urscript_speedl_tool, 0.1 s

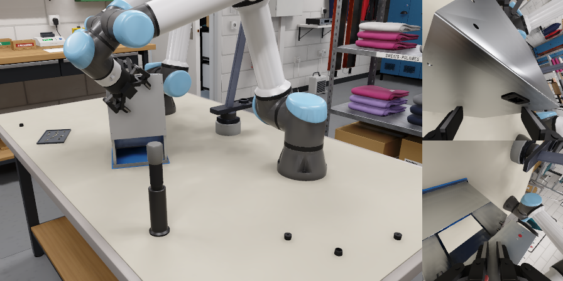R -281 288 1349, 71 48 -51, 67 -69 29, 13. L -221 287 1141, 31 61 73, 66 -69 29, 85. Camera 1275, 0 35 94, 100 0 0

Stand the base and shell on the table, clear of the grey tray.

speedl(in_tool([0.035, -0.026, 0.003, 0.00, 0.00, 0.00]), a=5) # right
rq_move(216) # right
speedl(in_tool([0.007, -0.013, 0.027, 0.00, -0.06, 0.03]), a=5) # left
rq_move(0) # left
